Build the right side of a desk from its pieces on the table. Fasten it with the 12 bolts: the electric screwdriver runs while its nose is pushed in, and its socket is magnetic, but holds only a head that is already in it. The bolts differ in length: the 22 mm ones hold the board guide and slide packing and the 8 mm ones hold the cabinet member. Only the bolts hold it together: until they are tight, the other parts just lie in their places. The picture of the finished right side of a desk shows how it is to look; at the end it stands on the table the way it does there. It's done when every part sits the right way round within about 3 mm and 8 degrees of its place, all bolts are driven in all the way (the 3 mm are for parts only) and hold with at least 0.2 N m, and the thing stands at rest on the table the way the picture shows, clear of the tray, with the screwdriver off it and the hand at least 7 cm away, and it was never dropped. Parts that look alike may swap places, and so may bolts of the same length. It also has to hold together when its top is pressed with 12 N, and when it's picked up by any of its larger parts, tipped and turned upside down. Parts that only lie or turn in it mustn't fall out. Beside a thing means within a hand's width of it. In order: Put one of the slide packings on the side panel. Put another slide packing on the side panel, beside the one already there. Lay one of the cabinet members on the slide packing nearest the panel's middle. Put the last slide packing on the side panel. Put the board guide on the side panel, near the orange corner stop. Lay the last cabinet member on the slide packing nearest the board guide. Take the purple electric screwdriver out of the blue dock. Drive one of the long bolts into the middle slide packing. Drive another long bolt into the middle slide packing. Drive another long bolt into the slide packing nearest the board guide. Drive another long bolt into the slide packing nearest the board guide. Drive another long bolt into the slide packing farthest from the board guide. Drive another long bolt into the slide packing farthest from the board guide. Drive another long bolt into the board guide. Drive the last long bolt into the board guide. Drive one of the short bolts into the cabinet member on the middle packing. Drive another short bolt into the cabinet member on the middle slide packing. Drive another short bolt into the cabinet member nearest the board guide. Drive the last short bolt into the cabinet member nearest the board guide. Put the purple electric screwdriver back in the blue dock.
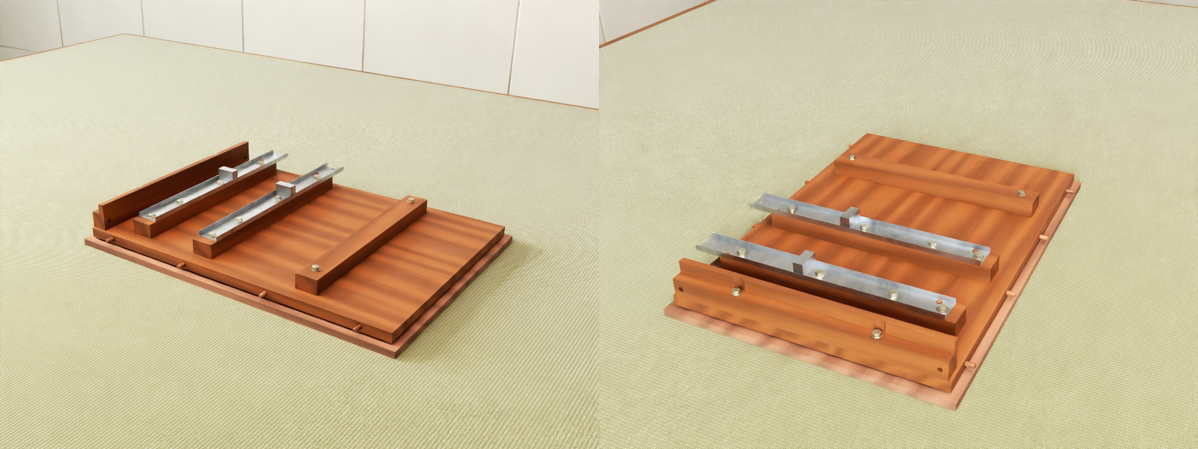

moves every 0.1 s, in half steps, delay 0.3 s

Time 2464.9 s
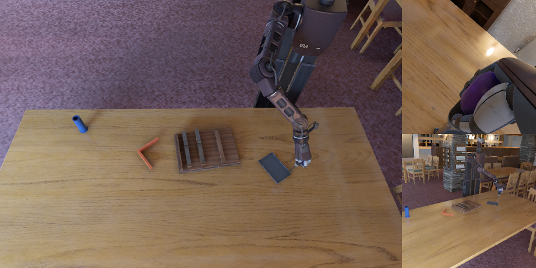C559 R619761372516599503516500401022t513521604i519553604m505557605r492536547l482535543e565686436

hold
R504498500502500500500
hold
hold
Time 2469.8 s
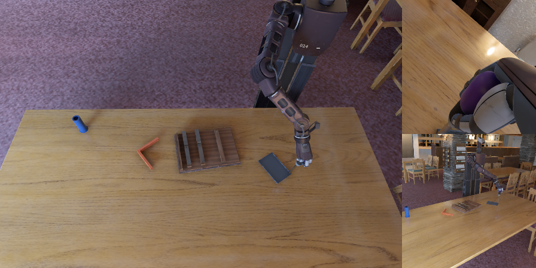C559 R620761372516599504516501401022t513521604i519553604m505557605r492536547l482535543e566686436

R494486498500500496500
R490488494500500494500
R486490492500500492500
R488492492500500492500e492492500
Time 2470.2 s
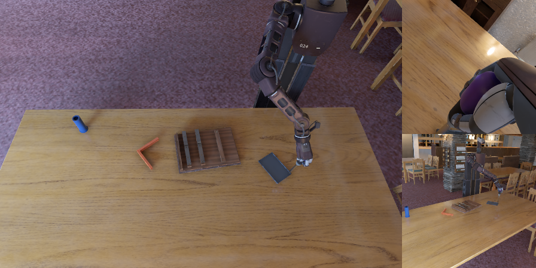C559 R620759372517599504516501401022t514521604i519553604m505557605r492536547l482535543e565685436

R488494494500500492500
R492496496500500494500t500514496
R494496496500500496500
hold
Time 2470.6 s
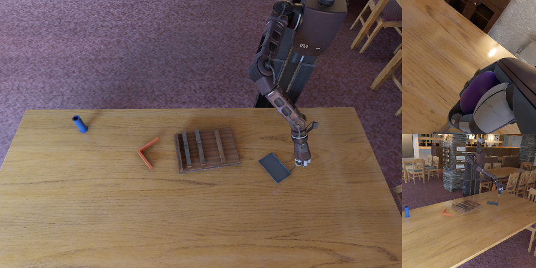C559 R617758370522598504516500401022t514521604i519553604m505557605r492536547l482535543e563684436

hold
hold
hold
hold
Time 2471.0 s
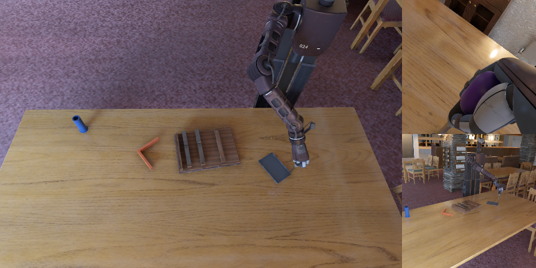C559 R616758369524597504516500401022t513521604i519553604m505557605r492536547l482535543e562684437

hold
hold
hold
hold
hold
hold
hold
hold
hold
hold
hold
hold
hold
hold
hold
Rm500492497
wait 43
R500498502500504500500
R498498504500508498500
R498496508498514498500
R496496508498520496500
R494496508498528494500
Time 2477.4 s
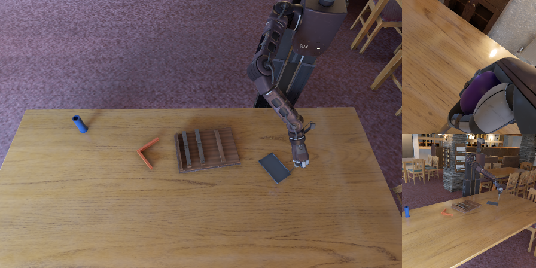C559 R615758369525597504514500401022t513521604i519553604m506557605r492536547l482535543e562685437

R490498512496534492500
R488498512496538490500
R488498512496538490500
R488496510498538490500e488520514
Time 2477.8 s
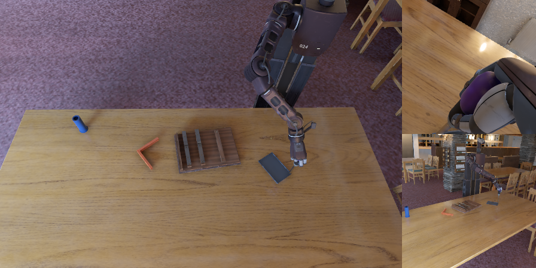C559 R614757371529596498496499400022t513521604i519553604m506557605r492536547l482535543e558689439

R488498510498536490500
R486498510500536488500
R488500512500536488500
R486498512500536488500
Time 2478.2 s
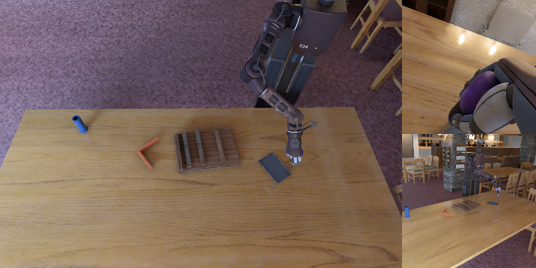C559 R611757372534593488471498404022t513521604i519553604m506557605r492536547l482535543e555693442

R488500512500538488500t501514496e496516508
R486500512502538486500
R486500510502534486500
R488500508504534488500
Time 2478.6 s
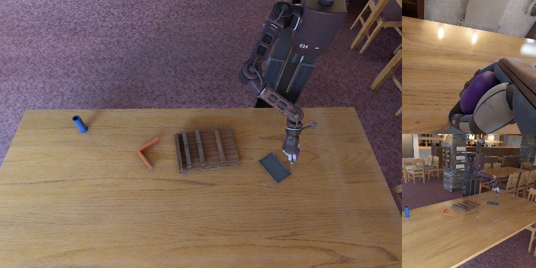C559 R608757374538590479448502415022t513521604i519553604m506557605r492536547l482535543e554698445

R488502512504536488500
R488500512504536486500
R486502514504536484500e496510508
R482504512504534482500
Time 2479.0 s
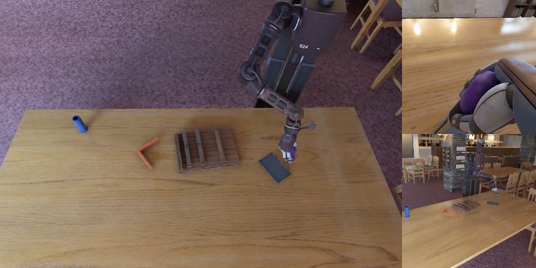C559 R605758375540587471429509430021t513521604i519553604m506557605r492536547l482535543e554701446

R478508516502532480500
R474512518500528476500
R470514520498526472500
R468516520500526470500
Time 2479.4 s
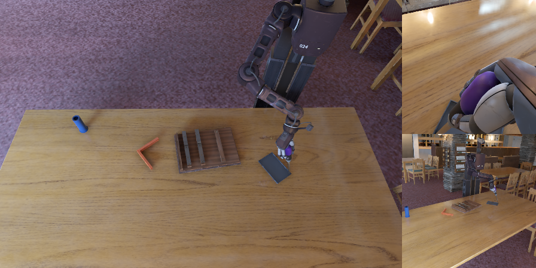C559 R601759377543583464417520448021t513521604i519553604m506557605r492536547l482535543e553704449

R468520522500526468500
R470520522500524468500e471514538
R472522522500524468500
R472522520502522468500e479522542
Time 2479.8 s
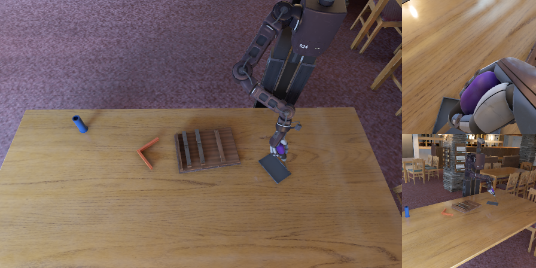C559 R595762381551573455415537463021t513521604i519553604m506557605r492536547l482535543e547708456

R472526520503522466500e485538550
R474528520503522466500e489542554
R472530518505520464500t502514496
R478528518504518468500
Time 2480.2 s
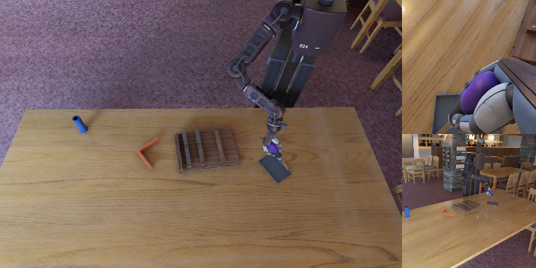C559 R590767384559561447420556477021t513522604i519553604m506557605r492536547l482535543e543712464

R480524512504514472500m500491496
R488516510504510480500
R492510506502506486500t502513497
R498504506502504494500m499491497
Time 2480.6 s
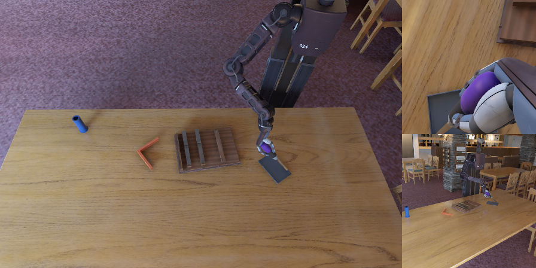C559 R585773387564549441433573488021t513522604i519553604m506558605r492536547l482535543e541717472

hold
hold
hold
hold
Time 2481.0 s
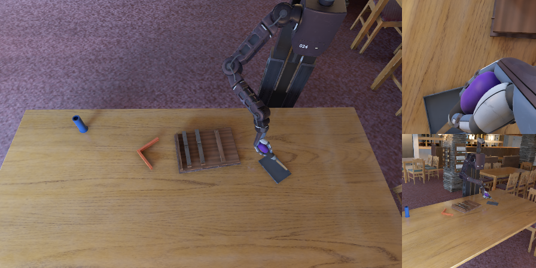C559 R584774388565546440437577491021t513522604i519553604m505558604r492536547l482535543e540717473

hold
hold
hold
hold
hold
hold
hold
hold
hold
hold
hold
hold
hold
hold
hold
hold
Rt501513497
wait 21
Rt501513496
hold
hold
hold
hold
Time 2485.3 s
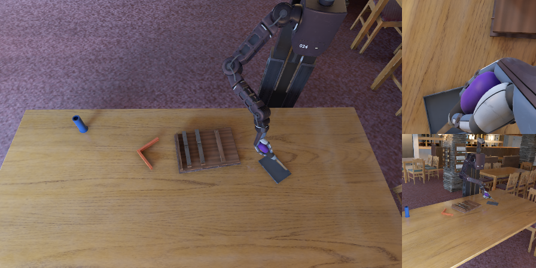C559 R584774388565547440437577491021t513522604i519553604m505558604r492536547l482535543e540717473

hold
hold
hold
hold
hold
Ri499493498
hold
hold
hold
Rm500491497
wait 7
Rt502513497
hold
hold
hold
hold
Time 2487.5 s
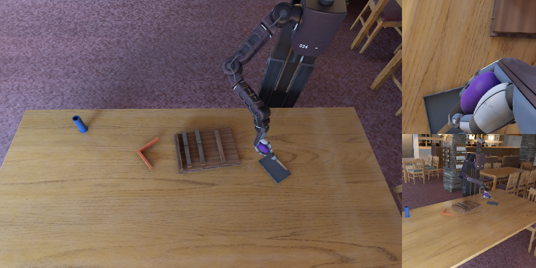C559 R584774388565547440437577491021t513522604i519553604m505558604r492536547l482535543e540717473

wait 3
R504500500
R504504502498500498500
R504508500
R504508500
R506506498
